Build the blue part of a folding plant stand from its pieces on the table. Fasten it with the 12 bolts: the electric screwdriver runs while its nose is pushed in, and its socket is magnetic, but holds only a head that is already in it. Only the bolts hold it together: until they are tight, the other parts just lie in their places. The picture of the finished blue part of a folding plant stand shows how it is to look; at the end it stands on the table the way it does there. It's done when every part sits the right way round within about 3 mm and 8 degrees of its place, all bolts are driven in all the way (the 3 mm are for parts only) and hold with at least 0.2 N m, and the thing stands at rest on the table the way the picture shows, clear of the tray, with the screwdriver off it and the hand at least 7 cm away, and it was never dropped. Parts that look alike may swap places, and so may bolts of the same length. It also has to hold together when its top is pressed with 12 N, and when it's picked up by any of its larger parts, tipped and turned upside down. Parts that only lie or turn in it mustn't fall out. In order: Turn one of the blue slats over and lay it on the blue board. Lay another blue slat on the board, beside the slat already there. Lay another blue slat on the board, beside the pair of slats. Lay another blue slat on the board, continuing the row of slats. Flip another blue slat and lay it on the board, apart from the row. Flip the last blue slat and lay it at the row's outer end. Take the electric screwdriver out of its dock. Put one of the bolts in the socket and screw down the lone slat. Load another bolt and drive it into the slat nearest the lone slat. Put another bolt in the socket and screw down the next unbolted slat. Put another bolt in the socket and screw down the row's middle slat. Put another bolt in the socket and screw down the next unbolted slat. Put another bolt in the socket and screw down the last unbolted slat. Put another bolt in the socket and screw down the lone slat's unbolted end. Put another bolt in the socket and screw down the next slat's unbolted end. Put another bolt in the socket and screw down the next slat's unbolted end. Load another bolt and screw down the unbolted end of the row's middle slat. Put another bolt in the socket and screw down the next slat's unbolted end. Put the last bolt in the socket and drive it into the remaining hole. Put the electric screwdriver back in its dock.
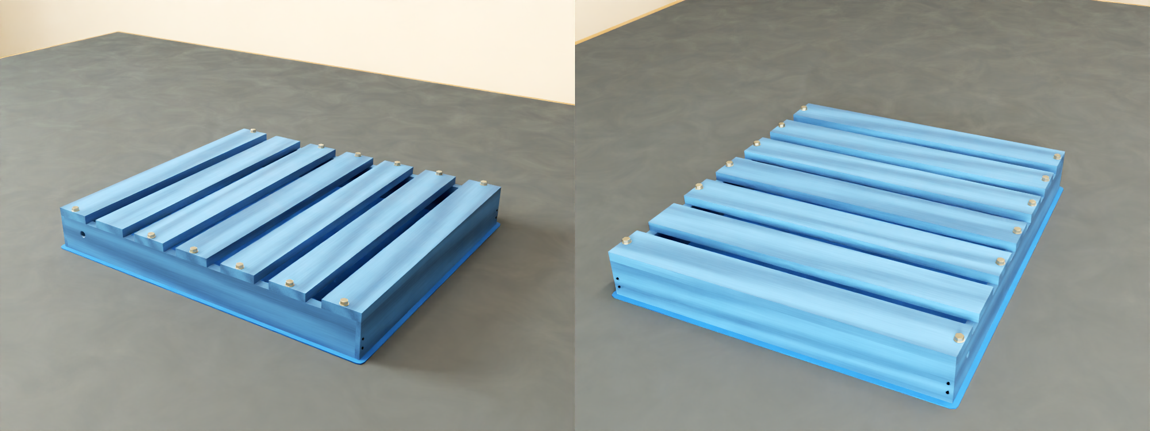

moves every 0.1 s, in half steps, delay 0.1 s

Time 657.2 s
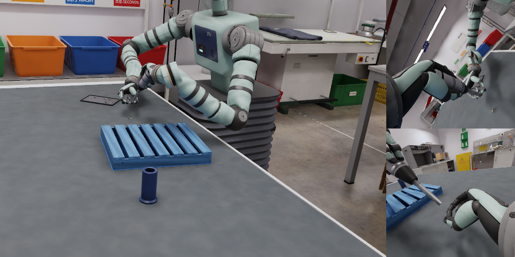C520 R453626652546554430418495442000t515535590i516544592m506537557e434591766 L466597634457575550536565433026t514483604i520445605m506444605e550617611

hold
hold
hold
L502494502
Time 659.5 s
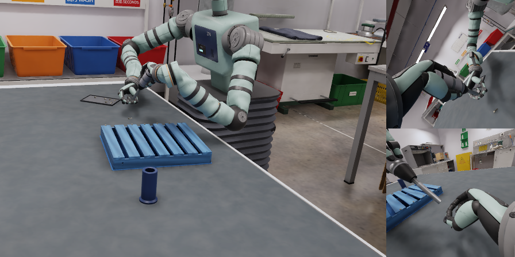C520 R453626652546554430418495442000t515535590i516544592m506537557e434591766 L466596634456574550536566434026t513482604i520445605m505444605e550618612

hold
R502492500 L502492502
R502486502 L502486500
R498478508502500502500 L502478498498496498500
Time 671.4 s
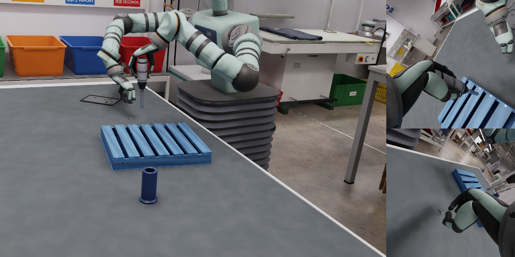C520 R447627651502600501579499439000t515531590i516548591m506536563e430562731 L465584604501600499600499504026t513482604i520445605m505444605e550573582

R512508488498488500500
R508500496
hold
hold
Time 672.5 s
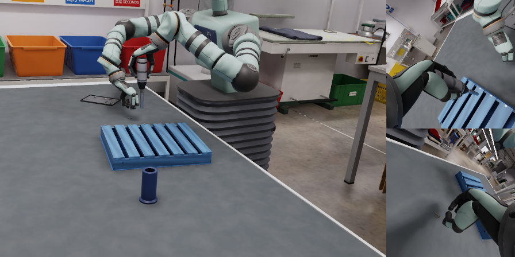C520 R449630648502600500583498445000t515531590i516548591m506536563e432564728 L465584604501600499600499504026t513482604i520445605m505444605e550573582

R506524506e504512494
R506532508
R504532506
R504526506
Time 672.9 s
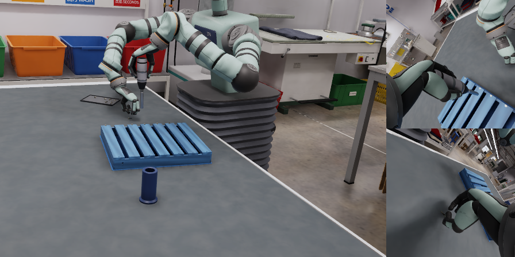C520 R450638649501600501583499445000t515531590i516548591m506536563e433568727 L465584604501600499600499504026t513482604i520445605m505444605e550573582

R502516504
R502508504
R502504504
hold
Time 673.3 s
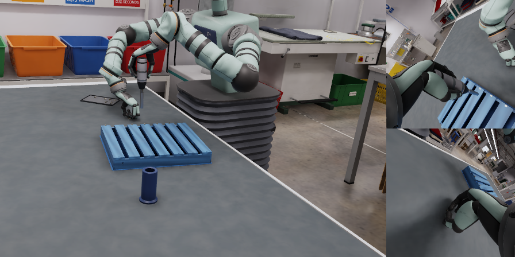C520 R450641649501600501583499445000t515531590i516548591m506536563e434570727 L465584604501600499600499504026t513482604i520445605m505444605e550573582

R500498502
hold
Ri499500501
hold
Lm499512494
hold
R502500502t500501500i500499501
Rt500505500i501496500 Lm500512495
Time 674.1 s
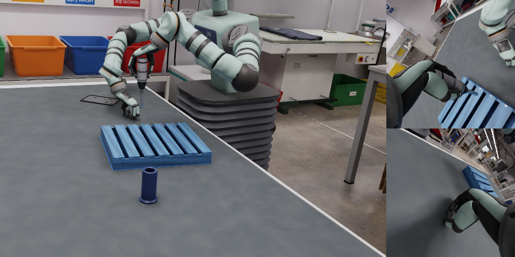C520 R450641649501600500583499445000t515530590i515548591m506536563e434570727 L465584604501600499600499504026t513482604i520445605m505444605e550573582

R500500504i501496500 Lt502475492
Ri501496500
Rt500499500i499500500
Rt500501499i500498499m500500498
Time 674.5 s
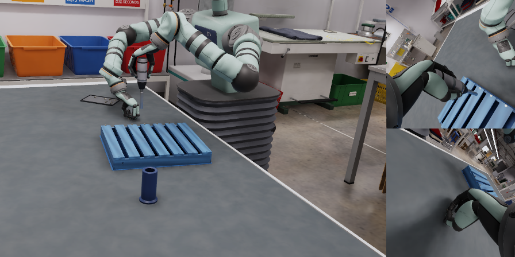C520 R451641649501600500583499445000t515534591i516545592m506536563e434570727 L465584604501600500600499504026t513482604i520445605m505444605e550573582

Rm500500497
hold
Rm500500497
hold
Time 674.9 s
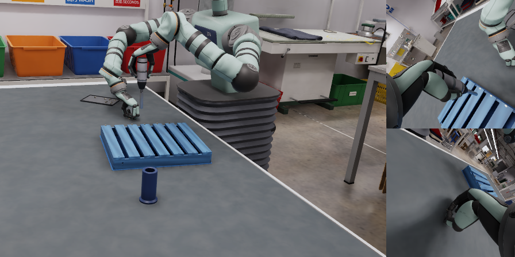C520 R450641649501600500583499445000t515534590i516545591m506536560e434570727 L465584604501600500600499504026t513482604i520445605m505444605e550573582

Rm500500498 Lt501475492
R500498504 L496496506500498500500
R500494504 L490498510502494496500
R500486504498500502500 L478500516504490492500e460498504
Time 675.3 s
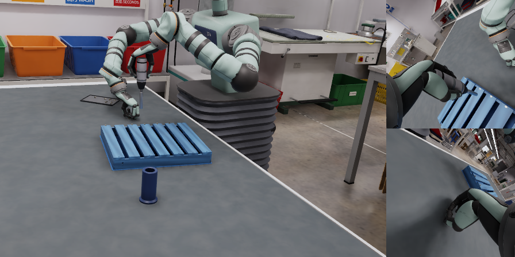C520 R450641649501600501583499445000t515534590i516545591m506536558e433570727 L464584605503600500600497506026t512482604i520445605m505444605e548572582

R500478502m500500499 L462504522506486488500
R496474504494502506500 L450508530510480482500
R492472506490504510500 L442510536510476480500
R486476508486506516500e486470522 L438510540510474480500t503475492
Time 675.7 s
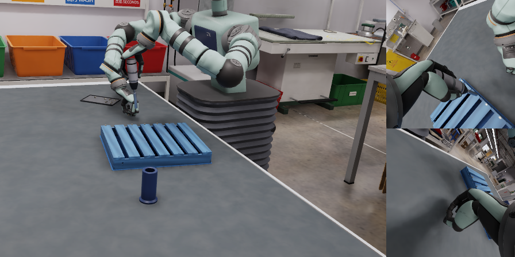C520 R448635649495600495582501443000t515534590i516545591m506536557e431566730 L451587611517598510596481522026t512482604i520445605m505444605e533569584

R480482510482508522500 L436510540510472480500
R476486512478510524500 L438510538512474478500
R476486512476510526500 L438512538512474478500
R476484510476510528500 L438512538510472480500e420490551
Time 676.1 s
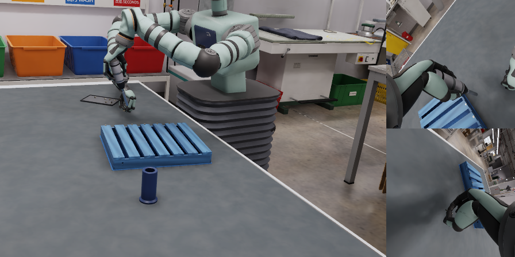C520 R443633650477596481577506437000t515534590i516545591m506536557e428558737 L439590618529593522586464536026t512482604i520445605m505444605e514564592

R478486510476510526500 L440512538510472480500
R480488510478508524500 L442514538512474480500
R484488510482508522500 L442514536510474482500
R488490508484506518500 L450516536508478484500m500512495
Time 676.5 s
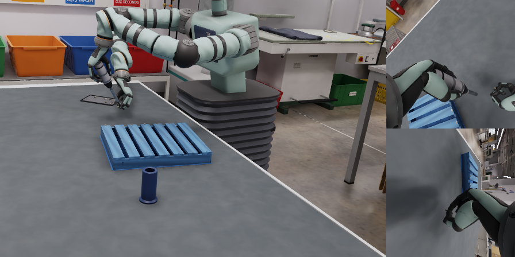C520 R437630652459586469571509431000t515534590i516545591m506536557e426554743 L426594626538585536570448549026t512482604i520445605m505444605e498560606

R490494504488504512500 L466520532506482488500
R496496502494504508500 L486522526504488492500
L502524520504494496500
R502496500498500502500 L510518514
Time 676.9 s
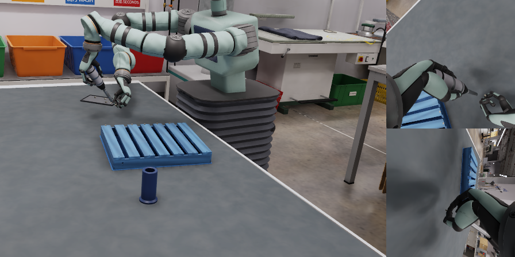C520 R435629652453581465569509428000t515534590i516545591m506536557e425559747 L421600632541580543561440553026t512482604i520445605m505444605e492561613

L510510508
L508502504
hold
L504496502
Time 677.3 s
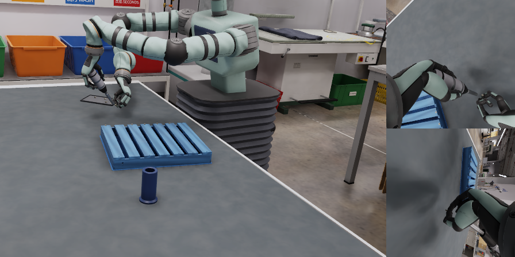C520 R435629652453581464569508428000t515534590i516545591m506536557e425559747 L422602634541580544561441552026t512482604i520445605m505444605e493563612

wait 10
Lt503475492
hold
L502494502498496498500
R502496500 L500494504496492496500
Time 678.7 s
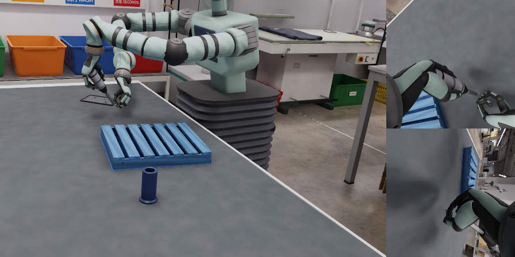C520 R435629652453581464569509428000t515534590i516545591m506536557e425559747 L422602634541580544560440554026t512482604i520445605m505444605e492562613

R502494500 L500492506492486492500
R502494502 L500492508490480490500
R502494502 L500492508490482490500
L502492508492486492500
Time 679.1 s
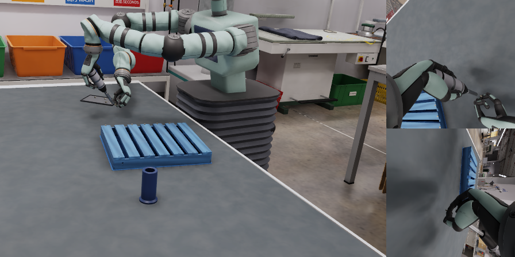C520 R435629652453581464569509428000t515534590i516545591m506536557e425559747 L421601635541580544548440564026t512482604i520445605m505444605e489559617

L502494504494492496500
hold
hold
L506494500500500500500
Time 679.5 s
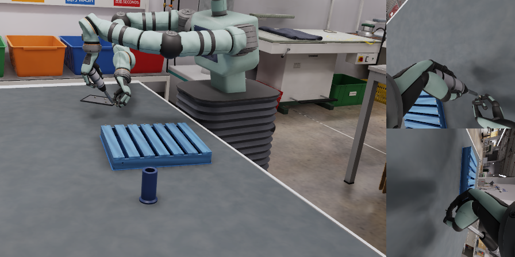C520 R435629652453581464569509428000t515534590i516545591m506536557e425559747 L421601635541580543545441567026t512482604i520445605m505444605e488558619

hold
L504496502
hold
hold
Ri500498499
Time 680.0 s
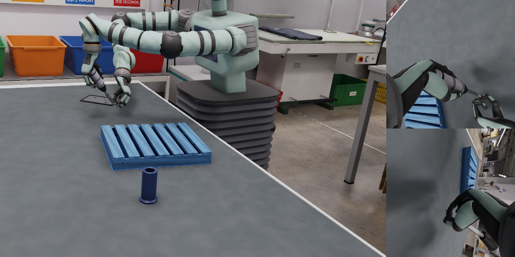C520 R435629652453581464569509428000t515534590i516545591m506536557e425559747 L421601635541580543545441567026t512482604i520445605m505444605e488558618

hold
hold
hold
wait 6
R500496498500500502500
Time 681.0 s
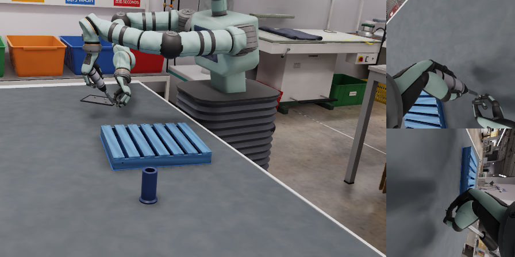C520 R435629652453581464569509428000t515534590i516544591m506536557e425559747 L421601635541580543545441567026t512482604i520445605m505444605e488558618

R498494494498502502500
R498492490498502502500
R498492490498502504500
R500490492
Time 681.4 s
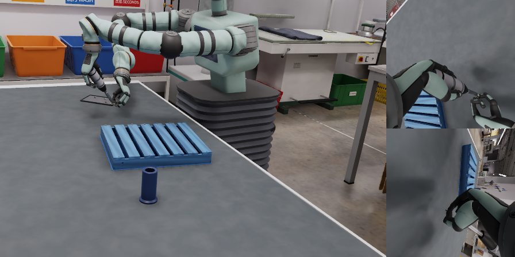C520 R434628650451579464568509427000t515534590i516544591m506536557e426559746 L421601635541580543545441567026t512482604i520445605m505444605e488558618

R500492496498500502500
R500494498
R502494500
hold
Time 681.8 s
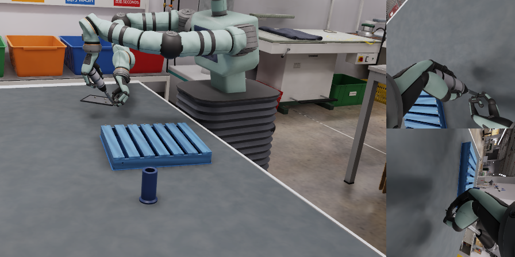C520 R433627649450579463568509427000t515534590i516544591m506536557e426559746 L421601635541580543545441567026t512482604i520445605m505444605e488558618

hold
hold
hold
Lt503475492
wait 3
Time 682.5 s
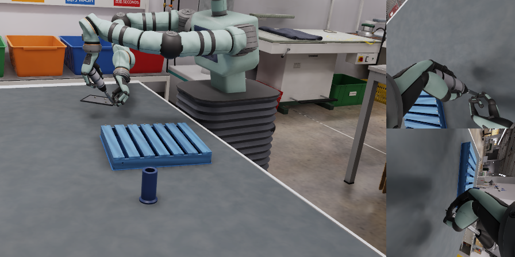C520 R434627649450579463568509427000t515534590i516544591m506536557e426559746 L421601635541580543545441567026t513482604i520445605m505444605e488558618

hold
R502496502
R500494500
R498490500
R500492500 Lm500511496
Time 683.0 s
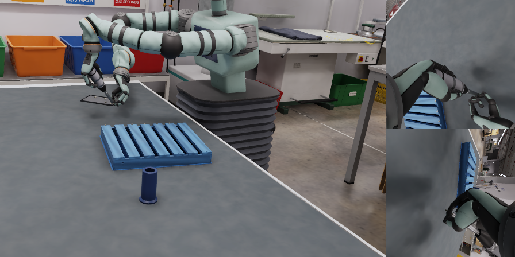C520 R433626649450579463568509427000t515534590i516544591m506536557e426558746 L421601635541580543545441567026t513482604i520445605m505444605e488558618

hold
R506500502 Li498513496
R508502504
R508506506
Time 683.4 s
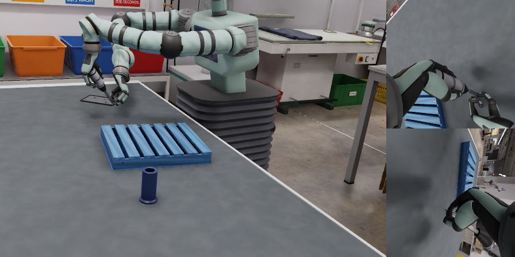C520 R433626649450579463568509427000t515534590i516545591m506536557e426559746 L421601635541580543545441567026t513482604i520444606m505443605e488558618

R508508506 Lm500512495
R508506506
R506506506
R506502508 Lm499512495
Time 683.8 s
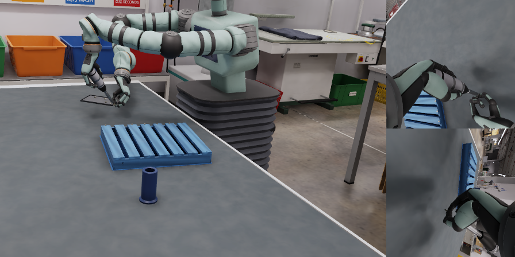C520 R434628650450579463568509427000t515534590i516545591m506536557e426561747 L421601635541580543545441567026t513482604i520444606m506443605e488558618

R504498510
R502496508
hold
hold
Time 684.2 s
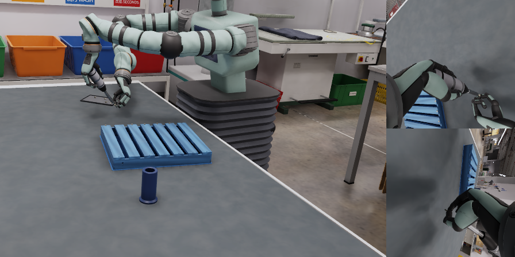C520 R435629652450579463568509427000t515534590i516545591m506536557e426562748 L421601635541580543545441567026t513482604i520444606m505443605e488558618

hold
hold
hold
hold
Lt502475492
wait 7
R504500502 L502492500
R506502504 L500488498
R510506506502500498500 L500482494
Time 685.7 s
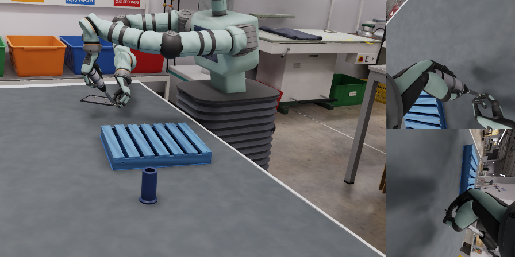C520 R435629652450579463568509427000t515534590i516545591m506536557e426562748 L421601635541580543545441567026t513482604i520444606m505443605e488558619

R514510506504498494500 L500476488500502502500
R518510502508496490500 L508472482498508506500
R522508500514494484500e504446454 L520472478496514510500
R526506498518490480500 L536474472496518514500
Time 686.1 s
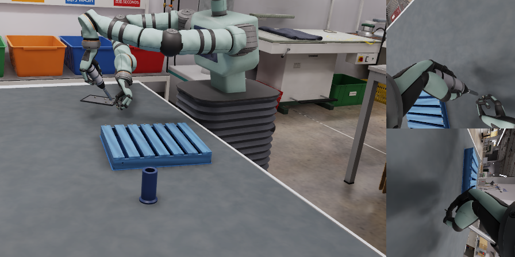C520 R438632653456583466570508429000t515534590i516545591m506536557e426557744 L421597632540582540549443566026t513482604i520444606m505443605e491556614

R520502496520492480500e518432434 L548478470494524516500
R518500492520494480500 L554478470494528518500
R526500492522492476500 L556478472494528518500e558524440
R528502496522490474500 L556480472492528518500
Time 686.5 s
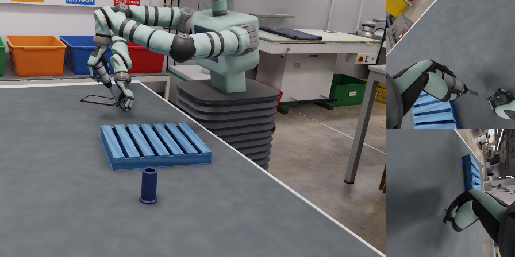C520 R442634651471593477575507435000t515534590i516544591m506536557e428552735 L431592625535589529568454557026t513482604i520444606m505443605e503559599

R524502496520490474500 L554480470492530518500
R522500492520490476500 L556478470494530518500
R522504492520492478500 L558480468494530518500t502476492
R520508494516494480500 L556482468494530520500
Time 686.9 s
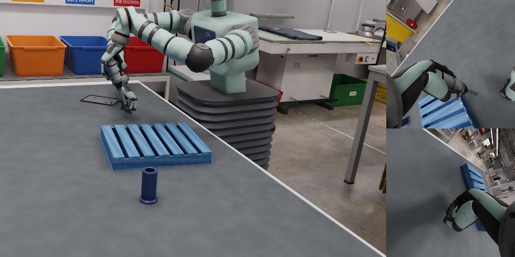C520 R447635650491599492581502442000t515534590i516544591m506536557e430561730 L443589618526595517585469542026t513482604i520444606m505443605e519564589

R516512498512494486500 L556482470494528520500e570532475
R510514500508496492500 L554482470492528518500
R504514502 L554482470492530518500
R502514502 L552482472494528516500
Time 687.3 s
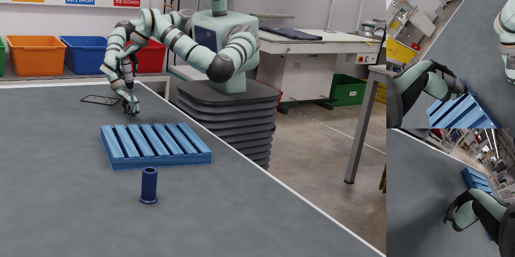C520 R451639649501600500583499445000t515534590i516544591m506536557e433567726 L455586610513599506596486523026t513482604i520444606m505443605e536570583

R502508502e506522498 L548482474494524516500
R502504504 L538486480494520512500
R500502504500500500500t500501500 L526490488496512508500
R500502504 L514492494498506504500
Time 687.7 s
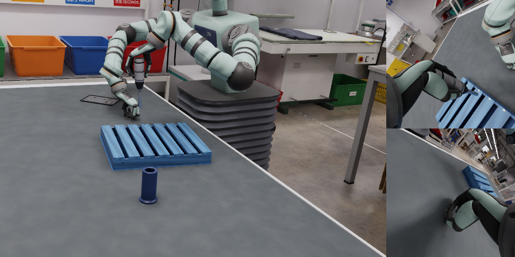C520 R451641649501600500583499445000t515534590i516544591m506536557e434569727 L464584605502600500600498506026t513482604i520444606m505443605e549573582

hold
hold
L500496502
hold
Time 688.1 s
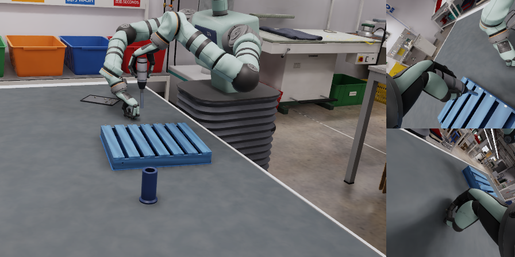C520 R451641649501600500583499445000t515534590i516544591m506536557e434569727 L465583604501600500600499504026t513482604i520444606m505443605e550573582

hold
Rt500501500i500499500
Rt500499500i500501500
Rt500498500i500502500 Lt501476493
Rt500497500i500503500
hold
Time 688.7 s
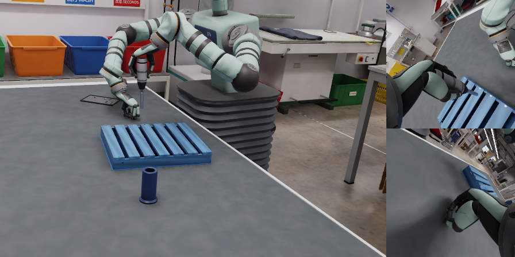C520 R451641649501600500583499445000t515532589i516545590m506536557e434569727 L465584604501600500600499505026t512482604i520444606m505443605e550573582

hold
Ri499503501 Lt503475492
Rt500498501
Ri499503502
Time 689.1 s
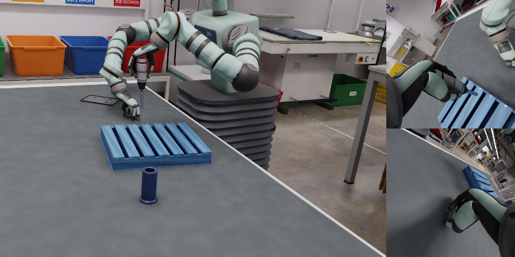C520 R451641649501600500583499445000t515531590i516547590m506536557e434569727 L465584604501600500600499505026t511482604i520445606m505443605e550573582

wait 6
Ri499503502
hold
hold
hold
Ri499503502
Lt504475493
hold
Ri499503503 Lt504475492
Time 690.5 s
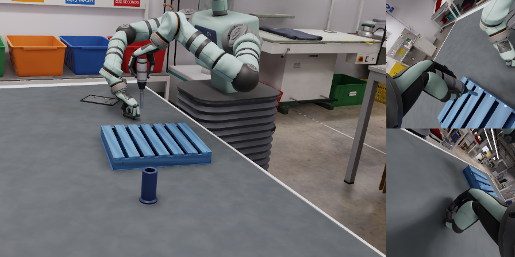C520 R451641649501600500583499445000t515530590i516547590m506536557e434569727 L465584604501600500600499505026t512482604i520445606m505443605e550573582

Li498514495
hold
Rt500501500
hold
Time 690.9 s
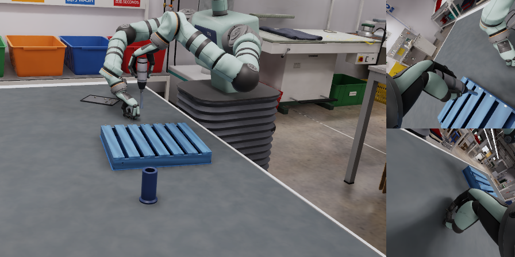C520 R451641649501600500583499445000t515531590i516547591m506536557e434569727 L465584604501600500600499505026t513482604i520445605m505444605e550573582

hold
hold
hold
Ri499504502
hold
hold
Lt502475492
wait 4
Ri499504502
